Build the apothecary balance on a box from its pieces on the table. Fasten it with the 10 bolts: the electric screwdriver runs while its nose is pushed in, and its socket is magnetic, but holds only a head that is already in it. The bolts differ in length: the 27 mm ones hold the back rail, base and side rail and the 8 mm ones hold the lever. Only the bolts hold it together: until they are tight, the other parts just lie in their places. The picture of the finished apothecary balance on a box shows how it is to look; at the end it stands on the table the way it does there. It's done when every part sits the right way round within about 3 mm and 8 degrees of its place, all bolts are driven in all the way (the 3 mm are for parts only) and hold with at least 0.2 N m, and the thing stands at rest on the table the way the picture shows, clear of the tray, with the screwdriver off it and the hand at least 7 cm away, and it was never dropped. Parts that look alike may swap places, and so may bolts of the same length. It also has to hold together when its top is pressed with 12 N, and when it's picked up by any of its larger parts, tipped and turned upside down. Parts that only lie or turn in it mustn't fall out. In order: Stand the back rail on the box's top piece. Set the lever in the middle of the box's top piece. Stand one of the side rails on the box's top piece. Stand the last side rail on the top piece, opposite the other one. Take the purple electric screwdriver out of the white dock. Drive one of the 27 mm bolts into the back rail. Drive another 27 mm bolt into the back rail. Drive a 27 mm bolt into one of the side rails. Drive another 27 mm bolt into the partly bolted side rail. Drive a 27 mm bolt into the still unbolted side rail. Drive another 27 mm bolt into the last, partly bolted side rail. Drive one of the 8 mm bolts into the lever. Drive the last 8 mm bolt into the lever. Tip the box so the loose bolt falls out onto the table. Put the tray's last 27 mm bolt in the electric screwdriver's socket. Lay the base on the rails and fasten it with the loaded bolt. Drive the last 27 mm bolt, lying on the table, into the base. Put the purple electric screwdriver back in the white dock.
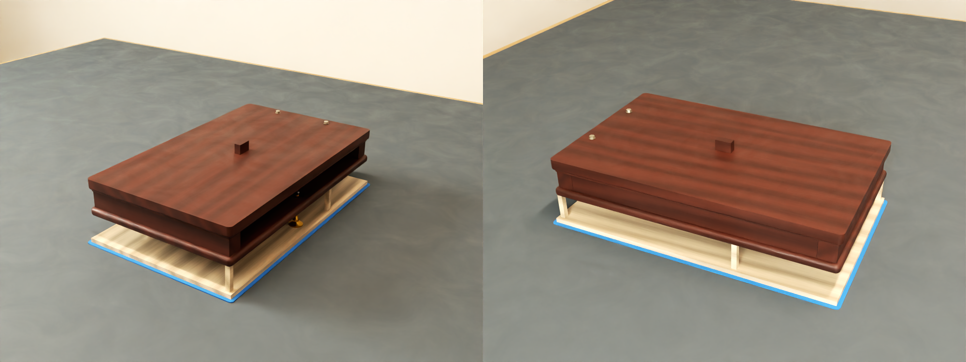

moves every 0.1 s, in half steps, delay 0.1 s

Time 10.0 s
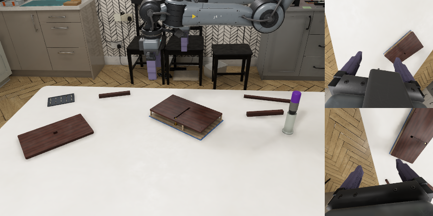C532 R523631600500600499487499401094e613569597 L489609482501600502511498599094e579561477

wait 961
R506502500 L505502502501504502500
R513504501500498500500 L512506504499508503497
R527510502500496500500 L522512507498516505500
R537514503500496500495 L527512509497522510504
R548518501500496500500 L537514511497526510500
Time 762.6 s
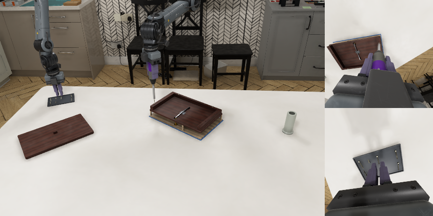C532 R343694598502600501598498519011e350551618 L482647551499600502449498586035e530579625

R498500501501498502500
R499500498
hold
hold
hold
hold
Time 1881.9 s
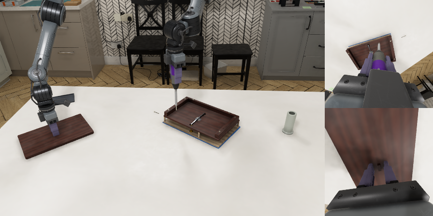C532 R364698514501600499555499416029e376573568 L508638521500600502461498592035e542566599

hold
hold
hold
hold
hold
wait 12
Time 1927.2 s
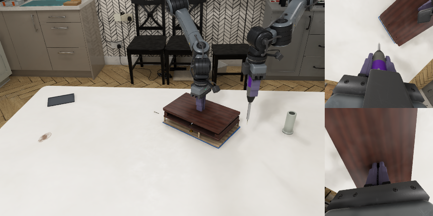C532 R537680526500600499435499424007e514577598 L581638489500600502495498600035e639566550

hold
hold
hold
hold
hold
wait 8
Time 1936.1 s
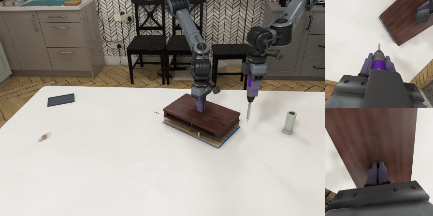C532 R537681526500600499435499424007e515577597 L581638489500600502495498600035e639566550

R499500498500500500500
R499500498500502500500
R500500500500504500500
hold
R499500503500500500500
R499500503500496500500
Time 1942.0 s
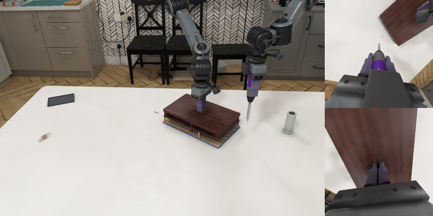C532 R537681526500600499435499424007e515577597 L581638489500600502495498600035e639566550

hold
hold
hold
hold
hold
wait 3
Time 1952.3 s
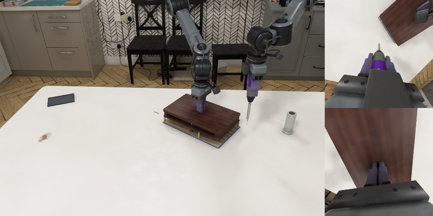C532 R537681526500600499435499424007e515577597 L581638489500600502495498600035e639566550

hold
hold
hold
hold
hold
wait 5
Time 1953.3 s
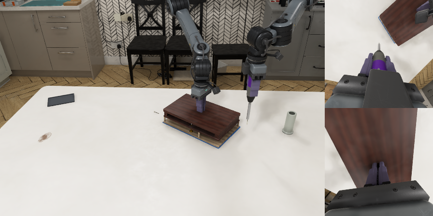C532 R537681526500600499435499424007e515577597 L581638489500600502495498600035e639566550

hold
hold
hold
hold
hold
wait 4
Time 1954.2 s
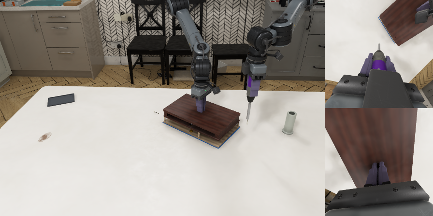C532 R537681526500600499435499424007e515577597 L581638489500600502495498600035e639566550

hold
hold
hold
hold
hold
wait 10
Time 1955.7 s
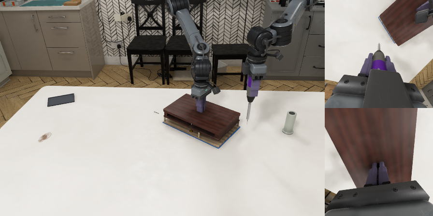C532 R537681526500600499435499424007e515577597 L581638489500600502495498600035e639566550

hold
hold
hold
hold
hold
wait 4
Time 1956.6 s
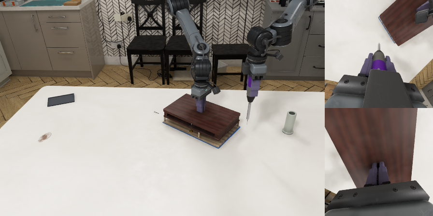C532 R537681526500600499435499424007e515577597 L581638489500600502495498600035e639566550

hold
hold
hold
hold
hold
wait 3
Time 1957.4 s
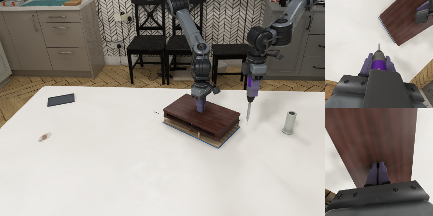C532 R537681526500600499435499424007e515577597 L581638489500600502495498600035e639566550

hold
hold
hold
hold
hold
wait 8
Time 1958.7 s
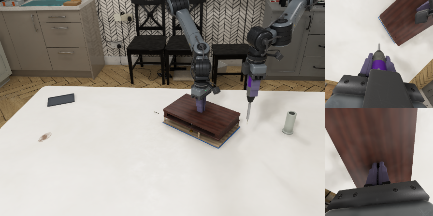C532 R537681526500600499435499424007e515577597 L581638489500600502495498600035e639566550

hold
hold
hold
hold
hold
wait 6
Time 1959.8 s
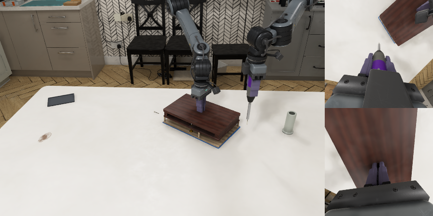C532 R537681526500600499435499424007e515577597 L581638489500600502495498600035e639566550

hold
hold
hold
hold
hold
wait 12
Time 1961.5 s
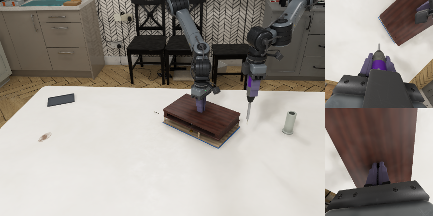C532 R537681526500600499435499424007e515577597 L581638489500600502495498600035e639566550

hold
hold
hold
hold
hold
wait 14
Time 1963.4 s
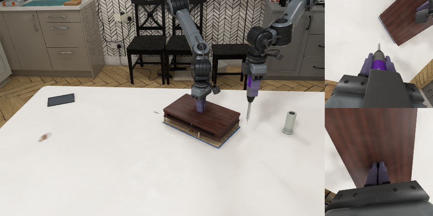C532 R537681526500600499435499424007e515577597 L581638489500600502495498600035e639566550

hold
hold
hold
hold
hold
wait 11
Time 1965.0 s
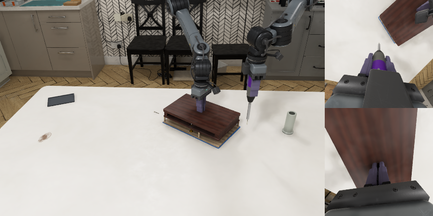C532 R537681526500600499435499424007e515577597 L581638489500600502495498600035e639566550

hold
hold
hold
hold
hold
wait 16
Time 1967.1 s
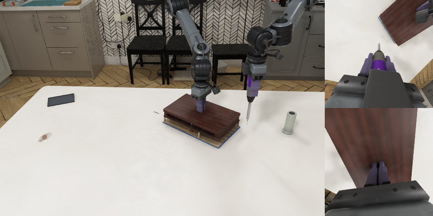C532 R537681526500600499435499424007e515577597 L581638489500600502495498600035e639566550

hold
hold
hold
hold
hold
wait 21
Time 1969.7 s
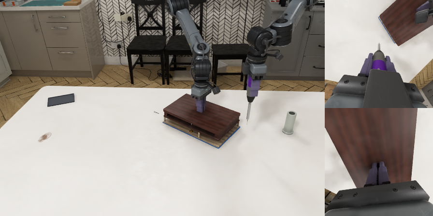C532 R537681526500600499435499424007e515577597 L581638489500600502495498600035e639566550

hold
hold
hold
hold
hold
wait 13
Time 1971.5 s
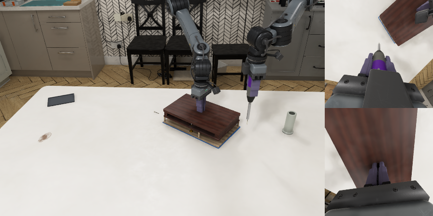C532 R537681526500600499435499424007e515577597 L581638489500600502495498600035e639566550

hold
hold
hold
hold
hold
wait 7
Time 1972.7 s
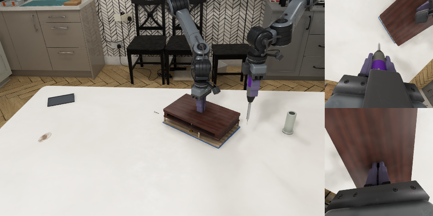C532 R537681526500600499435499424007e515577597 L581638489500600502495498600035e639566550

hold
hold
hold
hold
hold
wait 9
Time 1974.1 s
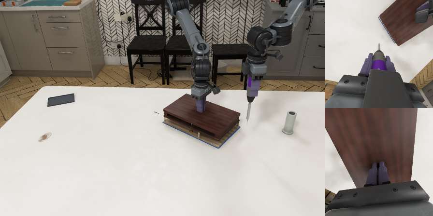C532 R537681526500600499435499424007e515577597 L581638489500600502495498600035e639566550

hold
hold
hold
hold
hold
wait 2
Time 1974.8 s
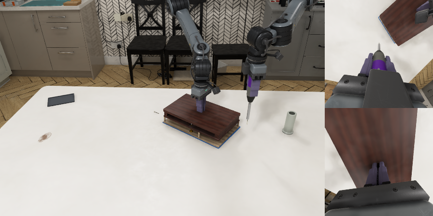C532 R537681526500600499435499424007e515577597 L581638489500600502495498600035e639566550

hold
hold
hold
hold
hold
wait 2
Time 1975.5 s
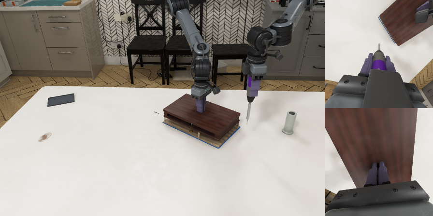C532 R537681526500600499435499424007e515577597 L581638489500600502495498600035e639566550

hold
hold
hold
hold
hold
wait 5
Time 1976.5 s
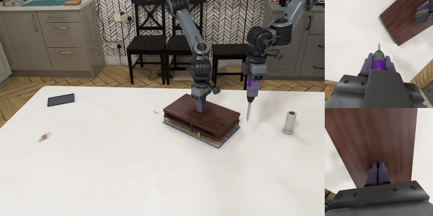C532 R537681526500600499435499424007e515577597 L581638489500600502495498600035e639566550

hold
hold
hold
hold
hold
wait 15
